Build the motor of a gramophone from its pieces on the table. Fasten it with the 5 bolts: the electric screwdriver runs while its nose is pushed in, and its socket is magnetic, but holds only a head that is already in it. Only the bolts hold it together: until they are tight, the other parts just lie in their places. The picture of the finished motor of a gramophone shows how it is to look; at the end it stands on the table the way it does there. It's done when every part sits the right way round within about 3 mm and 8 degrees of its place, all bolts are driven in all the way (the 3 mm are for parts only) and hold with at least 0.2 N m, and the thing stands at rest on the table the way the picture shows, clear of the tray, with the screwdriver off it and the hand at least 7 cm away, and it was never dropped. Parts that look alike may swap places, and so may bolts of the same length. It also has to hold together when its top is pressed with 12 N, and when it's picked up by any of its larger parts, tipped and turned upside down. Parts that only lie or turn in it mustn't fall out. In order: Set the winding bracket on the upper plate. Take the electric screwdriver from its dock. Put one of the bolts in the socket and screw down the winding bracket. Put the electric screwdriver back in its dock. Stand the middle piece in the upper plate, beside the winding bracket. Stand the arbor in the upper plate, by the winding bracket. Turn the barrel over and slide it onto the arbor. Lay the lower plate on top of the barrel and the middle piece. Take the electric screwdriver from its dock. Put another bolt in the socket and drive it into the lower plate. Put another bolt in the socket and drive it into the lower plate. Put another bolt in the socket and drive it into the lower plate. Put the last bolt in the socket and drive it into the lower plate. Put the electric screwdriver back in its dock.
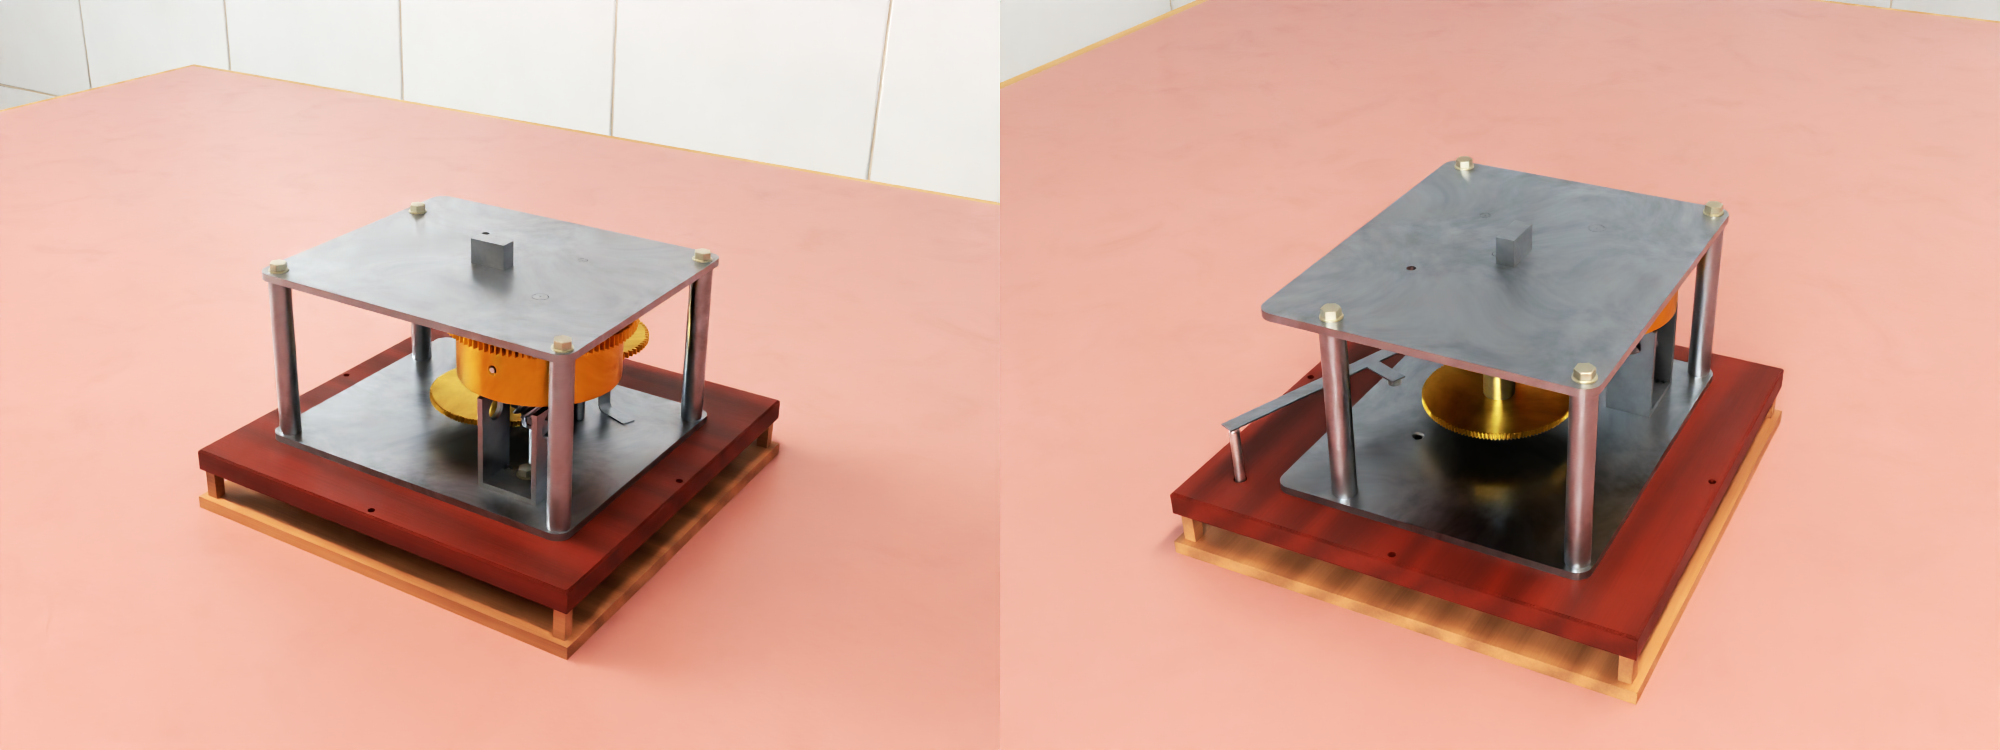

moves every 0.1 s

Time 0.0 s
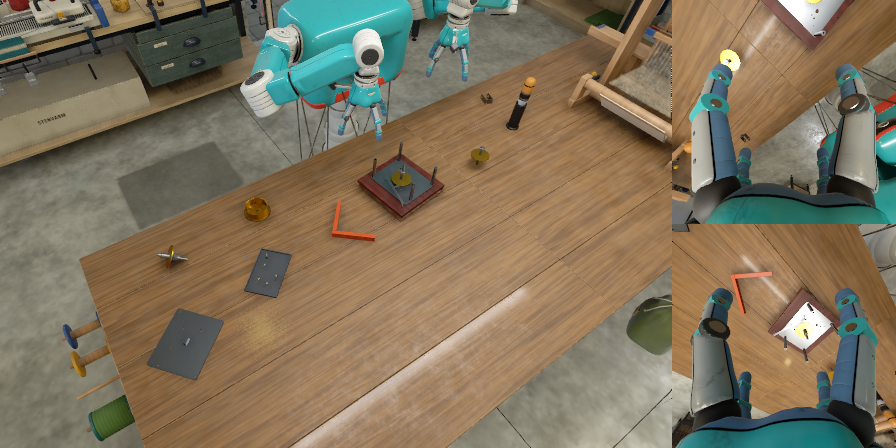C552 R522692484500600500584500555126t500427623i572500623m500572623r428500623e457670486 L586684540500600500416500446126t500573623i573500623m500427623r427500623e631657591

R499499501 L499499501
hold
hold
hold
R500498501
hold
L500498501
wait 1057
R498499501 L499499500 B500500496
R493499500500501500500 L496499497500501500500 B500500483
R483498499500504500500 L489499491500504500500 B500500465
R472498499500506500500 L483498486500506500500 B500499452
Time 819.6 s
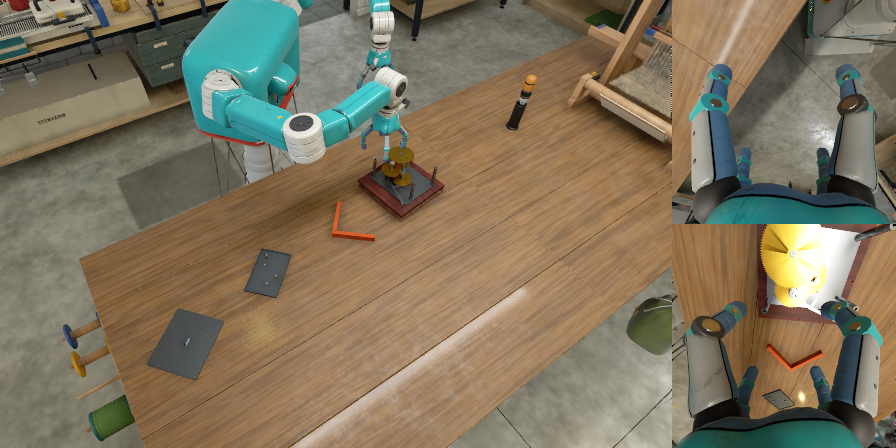C552 R538723494500600499503499400101t500443624i557500623m500557623r444500623e483675447 L540731591500600500412500453126t500573623i573500623m500427623r427500623e525649656

R475504474500502500500t500506500i492500501m500491501r509500501
R468506467500502500500t500512500i482500500m500482500r519500500
R465508464500503500500t500520498i471500497m500471497r530500497
R464509464500503500500t500519498i473500496m500474496r527500496
R463510464500502500500t500494500i510500500m500510500r489500500
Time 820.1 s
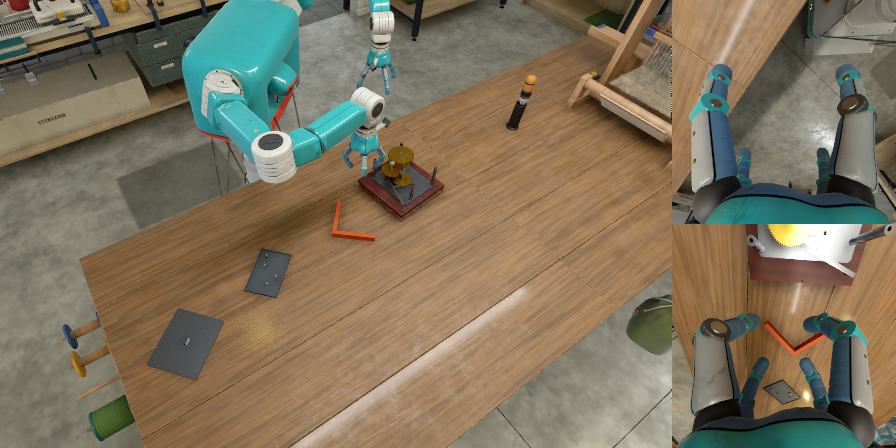C552 R521727477501600499498499400057t500462622i532500622m500532622r469500621e465676431 L540731591500600500412500453126t500573623i573500623m500427623r427500623e525649656

R463510463500502501500t500489501i517500502m500517502r482500502
R461508464500503501500i518500501m500518501
R461506466t500501500i503500500m500503500r496500500
R462506466500502500500t500501500i501500500m500500499r499500500
R464507464500503500500t500503500i498500500m500497500r502500500
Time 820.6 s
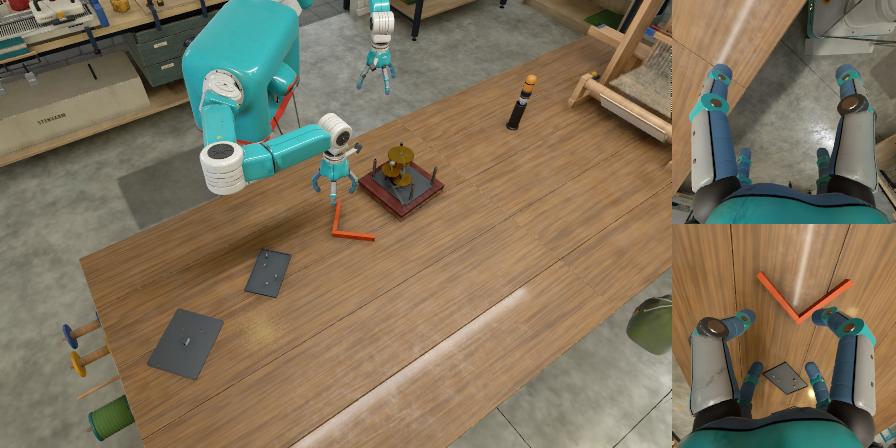C552 R500733457501600499494500400080t500453623i546500623m500547623r454500623e438673421 L540731591500600500412500453126t500573623i573500623m500427623r427500623e525649656

R465507463t500505499i492500499m500492499r508500499
R465507463500502501500t500511499i483500498m500484498r517500498
R464507462500503500500t500519496i472500493m500473493r528500493
R464507461500503500500t500518496i476500494m500476494r524500494
R464508462500502500500t500495501i509500502m500509502r490500502
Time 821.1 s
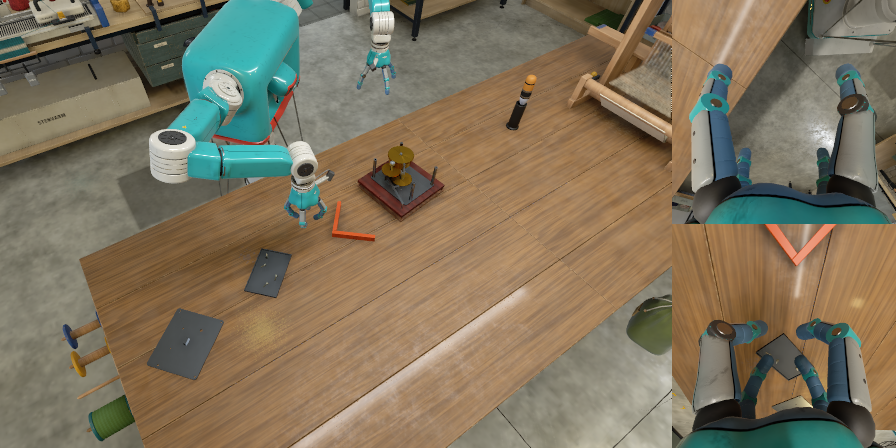C552 R481738436501600500489500401039t500471620i523500619m500523618r478500619e412664423 L540731591500600500412500453126t500573623i573500623m500427623r427500623e525649656

R464509462500502500500t500490503i516500505m500516505r483500505
R463508462500503500500i517500504r483500504
R463507463500503500500t500499501i505500501m500505501r495500501
R464507464500502500500t500501500e480491510
R465507465500502501500t500501500r501500500
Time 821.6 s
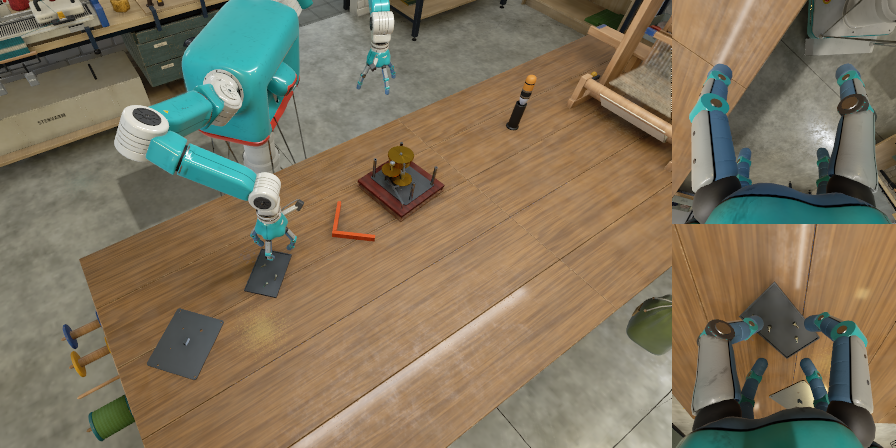C552 R460743416501600500485500401062t500463623i537500623m500538623r462500623e397655429 L540731591500600500412500453126t500573623i573500623m500427623r427500623e525649656

R466508465500503500500t500506499i491500498m500491498r509500498
R465508464499503500500t500512497i483500495m500482495r518500495
R465508464499502500500t500519494i473500490m500473490r527500490
R464508463500502500500t500517494i477500491m500477491r523500491
R464508463500503500500t500495503i509500504m500509504r491500504
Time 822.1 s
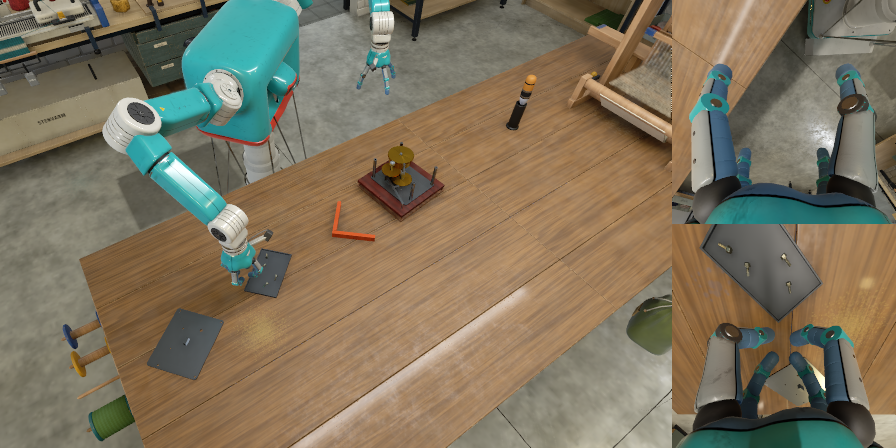C552 R441749396500600500480500402020t500480618i514500616m500514616r486500616e393653432 L540731591500600500412500453126t500573623i573500623m500427623r427500623e525649656

R466507464t500491505i515500507m500515507r485500507
R465508464500502501500i516500507m500516507r484500507
R463508463500503501500t500499501i505500502m500505502r495500502
R462509464
R462509466499502500500t500503500i497500500m500497500r503500500
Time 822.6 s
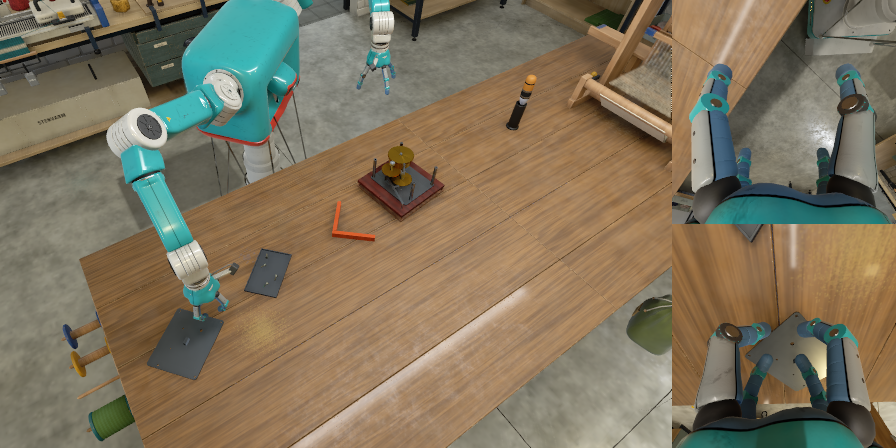C552 R420754376500600500475500403042t500472623i528500623m500528623r472500623e396658429 L540731591500600500412500453126t500573623i573500623m500427623r427500623e525649656

R464509467499502500500t500506498i492500498m500492498r508500498
R469508469500502500500t500512496i483500494m500483494r517500494
R478505476t500518492i475500488m500475488r525500488
R486502484499501500500t500513494i481500491m500482491r519500491
R493499492t500491504i512500505m500512505r488500505
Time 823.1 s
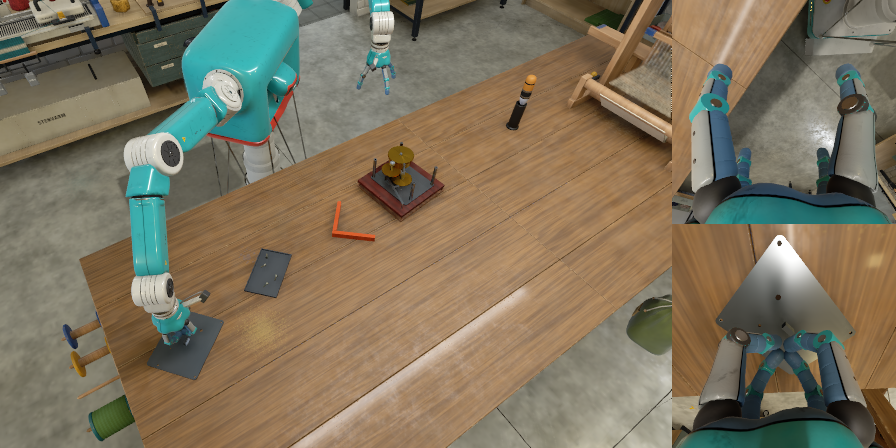C552 R406758361500600500472500404005t500490616i507500615m500508615r493500615e403667423 L540731591500600500412500453126t500573623i573500623m500427623r427500623e525649656

hold
hold
R500499501m500507503
Ri503500501
hold
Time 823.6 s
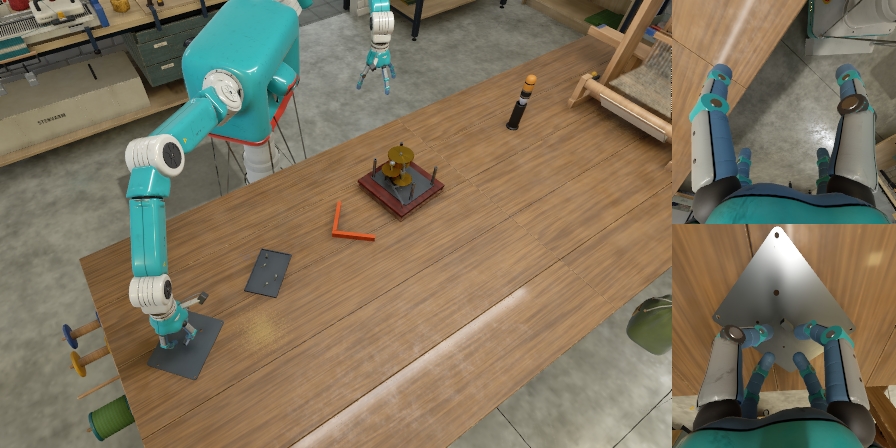C552 R405758361500600499472499404035t500476623i524500623m500524623r476500623e404667423 L540731591500600500412500453126t500573623i573500623m500427623r427500623e525649656

hold
hold
hold
hold
hold
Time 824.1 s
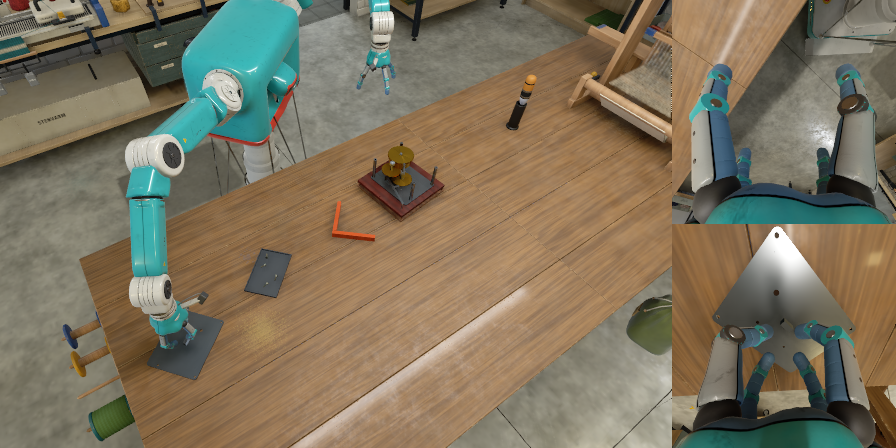C552 R405758361500600499472499404036t500475623i525500623m500525623r475500623e404667423 L540731591500600500412500453126t500573623i573500623m500427623r427500623e525649656

hold
hold
hold
hold
hold
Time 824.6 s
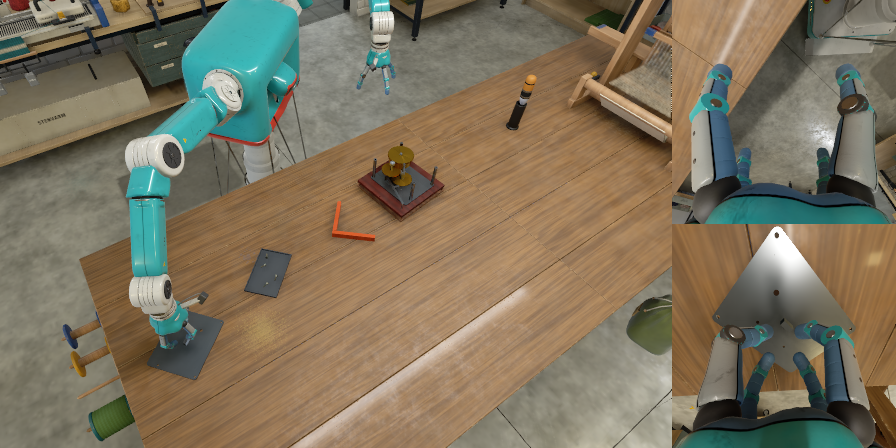C552 R405758361500600499472499404036t500475623i525500623m500525623r475500623e404667423 L540731591500600500412500453126t500573623i573500623m500427623r427500623e525649656

hold
hold
hold
hold
hold
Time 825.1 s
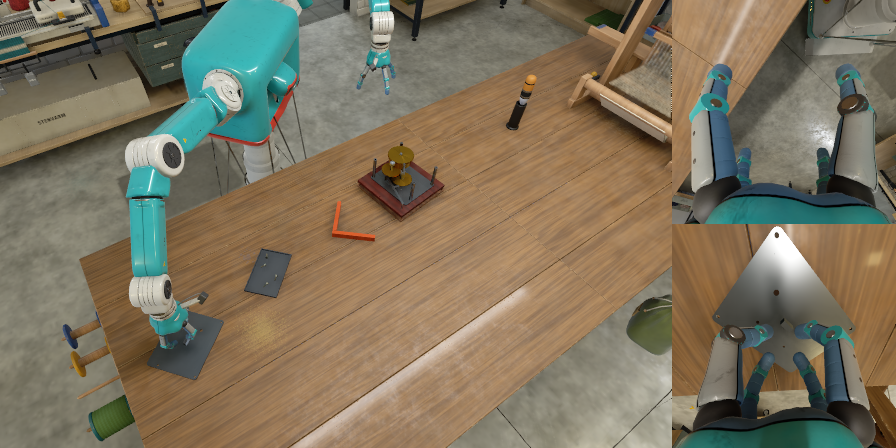C552 R405758361500600499472499404036t500475623i525500623m500525623r475500623e404667423 L540731591500600500412500453126t500573623i573500623m500427623r427500623e525649656

hold
hold
hold
hold
hold
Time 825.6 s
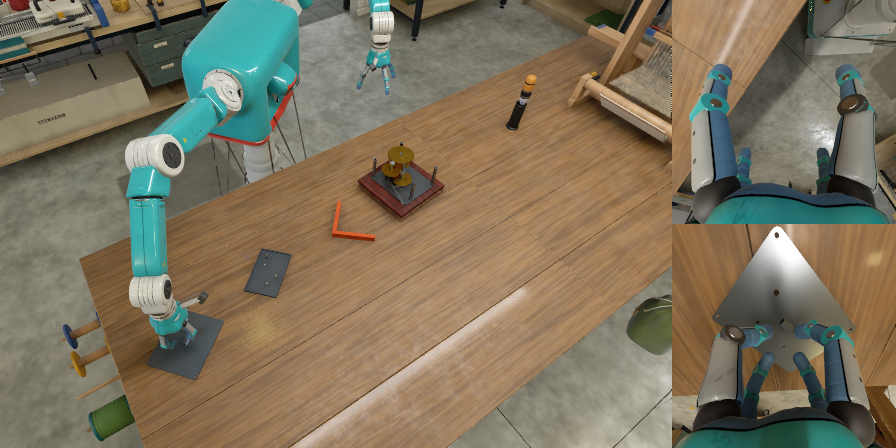C552 R405758361500600499472499404036t500475623i525500623m500525623r475500623e404667423 L540731591500600500412500453126t500573623i573500623m500427623r427500623e525649656

hold
hold
hold
hold
hold
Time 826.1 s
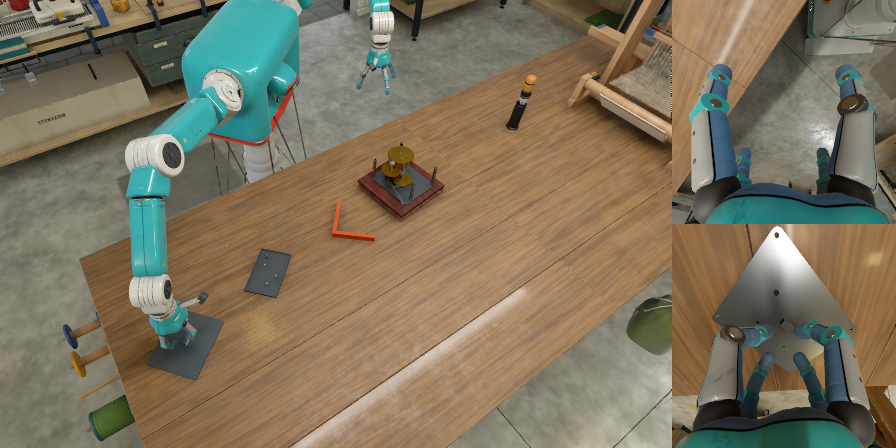C552 R405758361500600499472499404036t500475623i525500623m500525623r475500623e404667423 L540731591500600500412500453126t500573623i573500623m500427623r427500623e525649656

hold
hold
hold
hold
R501504500
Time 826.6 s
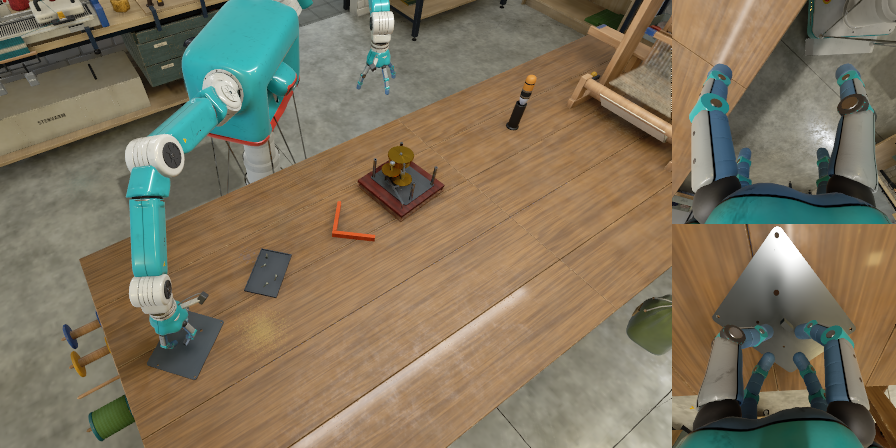C552 R405758361500600499472499404036t500475623i525500623m500525623r475500623e404667423 L540731591500600500412500453126t500573623i573500623m500427623r427500623e525649656

R504512499
R504516499
R502517499
R500514500500499500500
R499510501
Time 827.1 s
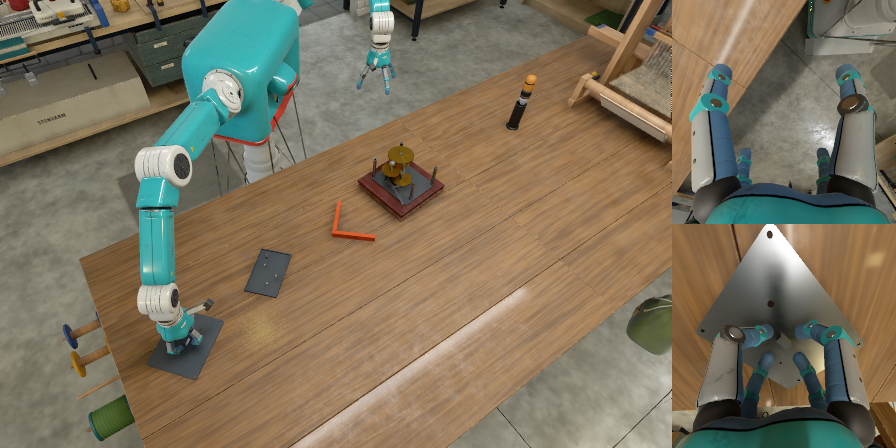C552 R407767361500600500472500404036t500475623i525500623m500525623r475500623e407673421 L540731591500600500411500453126t500573623i573500623m500427623r427500623e525649656

R500505501500500500500
R500501500
hold
hold
hold
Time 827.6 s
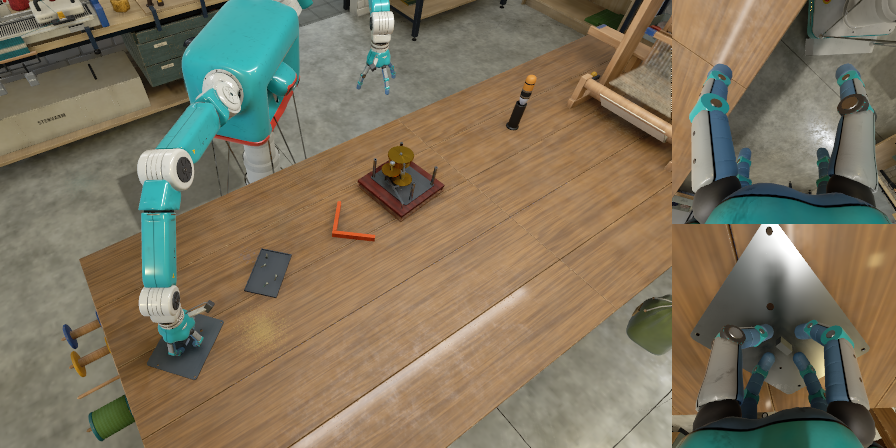C552 R407769361500600500472500404036t500475623i525500623m500525623r475500623e408674421 L540731591500600500412500453126t500573623i573500623m500427623r427500623e525649656

hold
hold
hold
hold
hold
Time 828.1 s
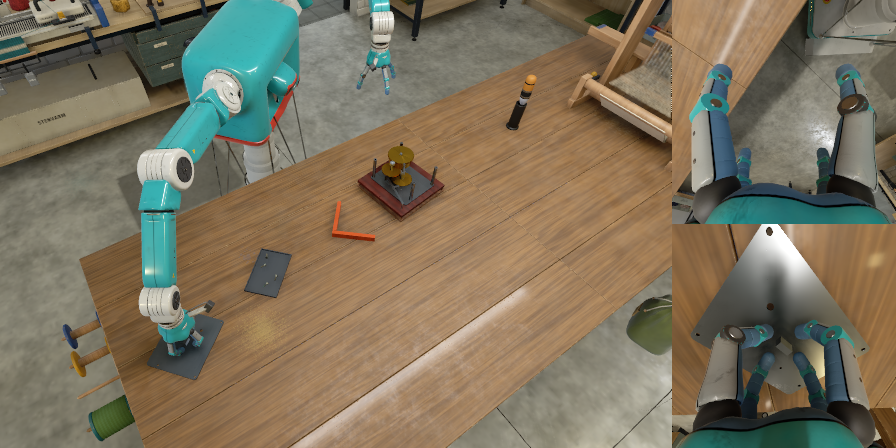C552 R407768361500600500472500404036t500475623i525500623m500525623r475500623e408674421 L540731591500600500412500453126t500573623i573500623m500427623r427500623e525649656

hold
hold
hold
hold
hold
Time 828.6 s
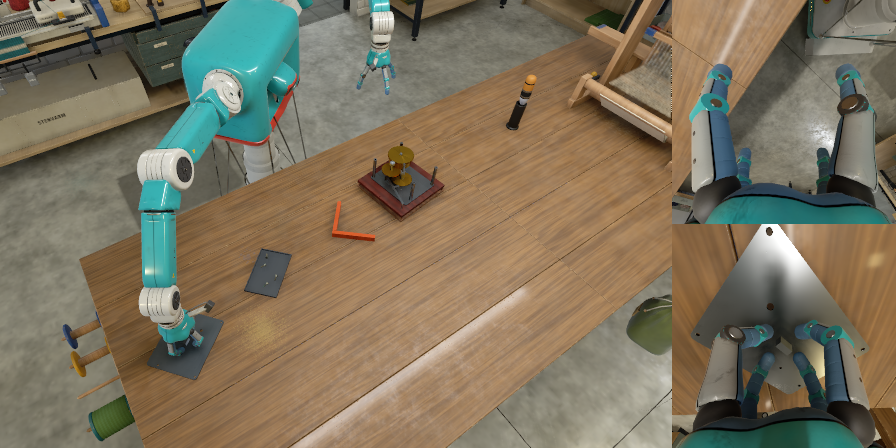C552 R407768361500600500472500404036t500475623i525500623m500525623r475500623e408674421 L540731591500600500411500453126t500573623i573500623m500427623r427500623e525649656

R499498500
R499497500t500505500i495500500m500495500r504500500
hold
Rt500505500m500495500r504500500
Rt500505500i495500500m500494500r504500500
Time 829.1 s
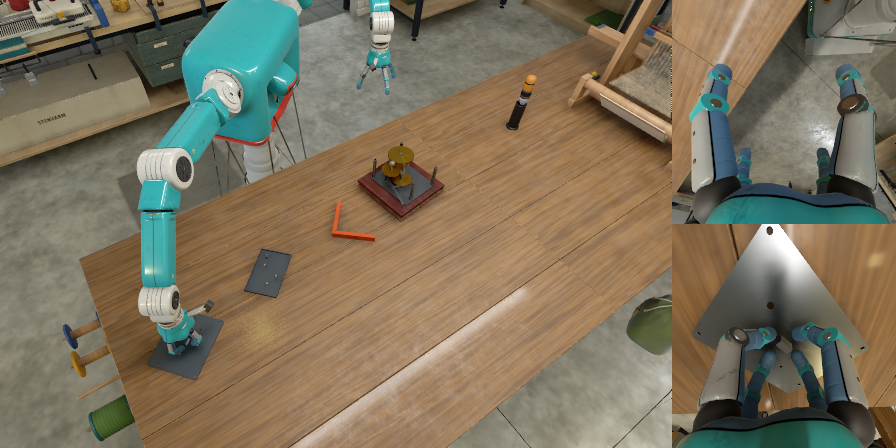C552 R407768361500600500472500404027t500480623i521500623m500520623r479500623e408674421 L540731591500600500411500453126t500573623i573500623m500427623r427500623e525649656

Rt500505500i495500500m500495500r504500500
Rt500505500i495500500m500494500r504500500
Rt500505500i495500500m500494500r504500500
Rt500505500i495500500m500494500r504500500
Rt500501500i495500500m500499499r504500500
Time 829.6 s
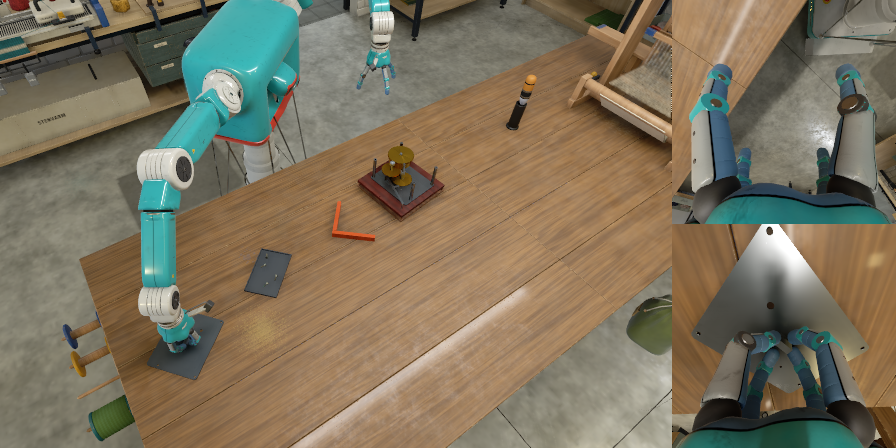C552 R407768361500600500472500404015t500486624i514500623m500515624r484500623e408674421 L540731591500600500412500453126t500573623i573500623m500427623r427500623e525649656

Rt500500499i495500500r505500500
Ri495500500r505500500
Ri494500500r505500500
Ri494500500r505500500
Ri499500499r505500500
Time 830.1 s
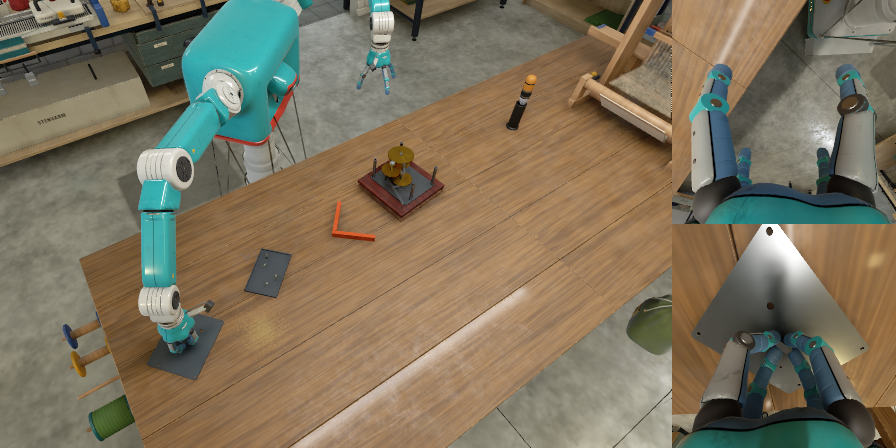C552 R407768361500600500472500404016t500486623i509500624m500515623r489500623e408674421 L540731591500600500411500453126t500573623i573500623m500427623r427500623e525649656

Rt500503499i494500497m500495498r504500498
Rt500510495i483500489m500484492r515500491
Rt500517490i473500481m500475484r524500482
Rt500519488i470500477m500472481r527500479
hold
Rm500474482r526500480
Ri472500478
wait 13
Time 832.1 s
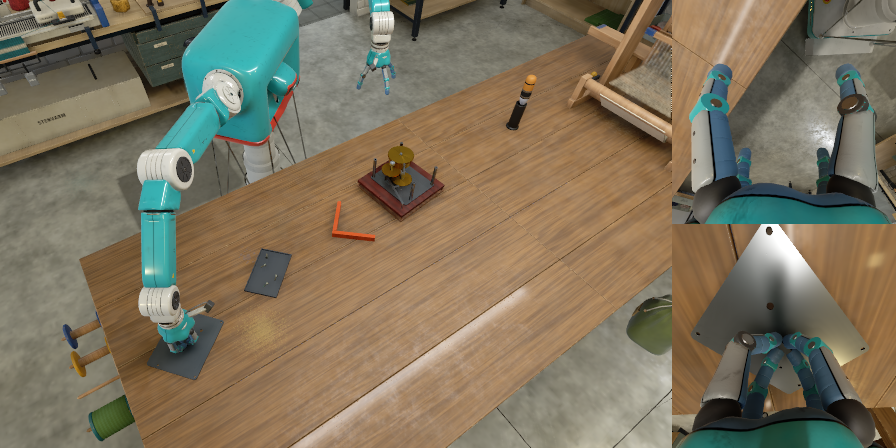C552 R407768361500600500472500404012t500488622i507500623m500513622r492500623e408674421 L540731591500600500411500453126t500573623i573500623m500427623r427500623e525649656

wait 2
Rm501474482
Rm501474482
Rm501474482
Rm501474482
Rm501474482
Rm501474482
Rm501474482
Rt500517489m501474482
Rm501474482
Rm501474482
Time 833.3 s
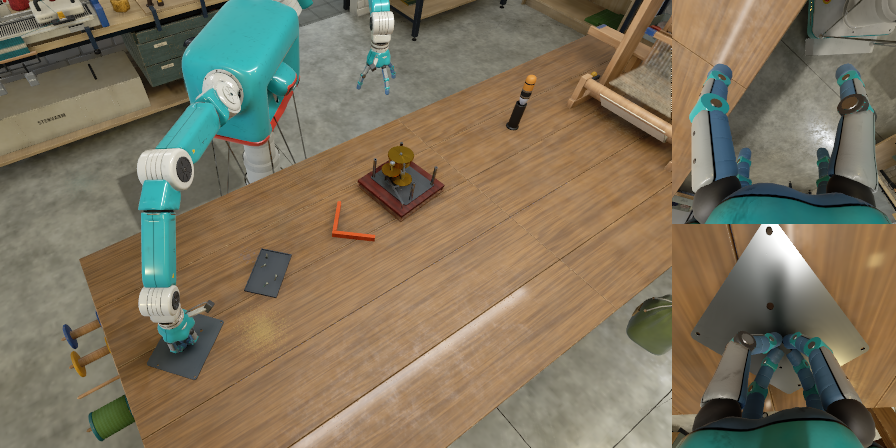C552 R407768361500600500472500404012t500488622i507500623m500513622r492500623e408674421 L540731591500600500411500453126t500573623i573500623m500427623r427500623e525649656

Rm501474482
Rm501474482
Rm501474482
Rm501474482
Rm501474482r526500479
Rm501474482
Rm501474482
Rm501474482r526500480
Rm501474482
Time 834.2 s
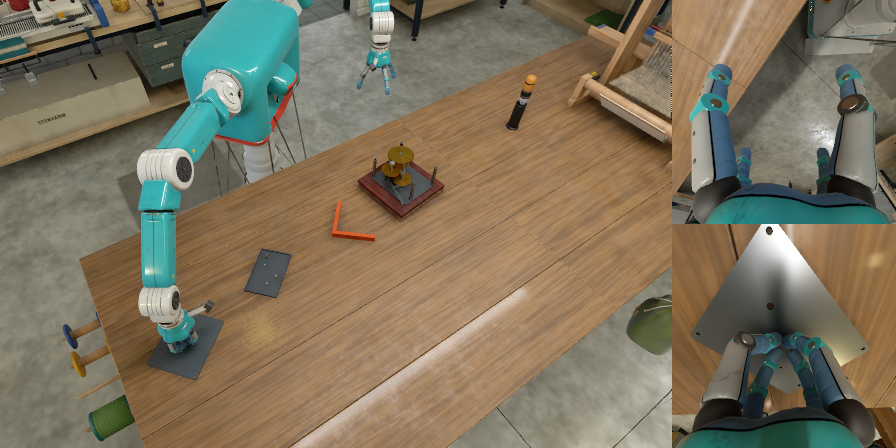C552 R407768361500600500472500404012t500488622i507500623m500513622r492500622e408674421 L540731591500600500411500453126t500573623i573500623m500427623r427500623e525649656

Rm501474482
Rm501474483
Rm501474483
Rm501474483
Rm501474483
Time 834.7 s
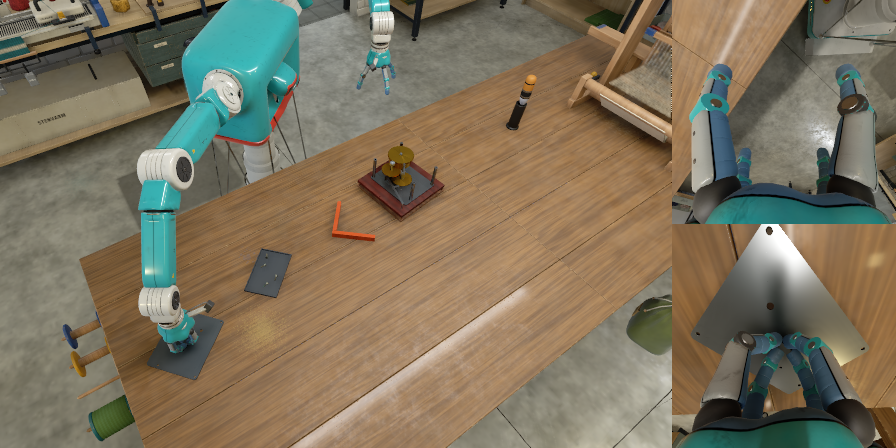C552 R407768361500600500472500404012t500488622i507500623m500513622r492500622e408674421 L540731591500600500412500453126t500573623i573500623m500427623r427500623e525649656

R499490500m501474482
R499481500m501474482
R499467500m501474482
R500459501m501474482
R500464500m501474482
